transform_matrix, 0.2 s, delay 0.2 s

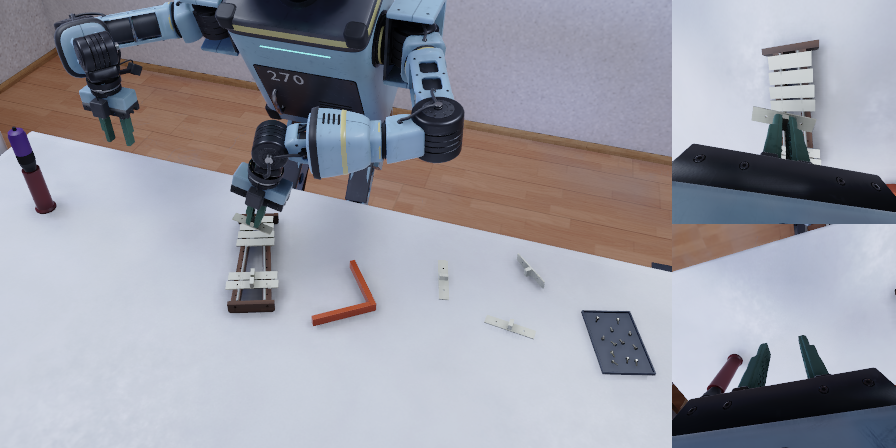R 421 -330 175, 0 0 -100, 0 100 0, 40. L 501 31 101, 0 -27 -96, -5 96 -27, 7. Base. Camera 1373 517 965, -70 -25 -67, -33 94 0
right matrix: -1.000 0.000 -0.001 0.421 0.000 1.000 0.004 -0.330 0.001 0.004 -1.000 0.175; gripper: 0.040
left matrix: -0.999 -0.047 -0.001 0.501 -0.045 0.963 -0.265 0.031 0.013 -0.265 -0.964 0.101; gripper: 0.007
base: 0.000 0.000 0.000

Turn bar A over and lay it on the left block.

right matrix: -1.000 0.000 0.002 0.421 0.000 1.000 -0.004 -0.330 -0.002 -0.004 -1.000 0.173
left matrix: -0.941 -0.338 0.002 0.522 -0.338 0.941 -0.019 0.036 0.005 -0.019 -1.000 0.080; gripper: 0.000
